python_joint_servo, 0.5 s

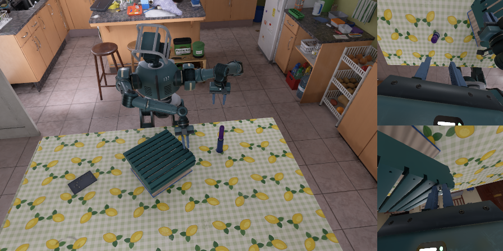R joints 105 -12 -107 77 -110 71 -83, 516 150 190, 60 5 -80, -1 100 5, 12. L joints 136 63 -103 96 -65 116 26, 389 352 404, 0 0 -100, -18 -98 0, 46. Torso joints 346. Base. Camera 1468 93 1283, -72 6 -70, 9 100 -2
right.servo_j([1.829, -0.201, -1.874, 1.352, -1.913, 1.238, -1.457])
right.gripper.move(0.012)
left.servo_j([2.379, 1.096, -1.795, 1.674, -1.139, 2.021, 0.455])
left.gripper.move(0.046)
torso.move(0.346)
base.move(0.000, 0.000, 0.000)

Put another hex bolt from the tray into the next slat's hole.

right.servo_j([1.855, -0.184, -1.855, 1.391, -1.898, 1.259, -1.443])
right.gripper.move(0.014)
left.servo_j([2.379, 1.096, -1.795, 1.675, -1.139, 2.022, 0.456])
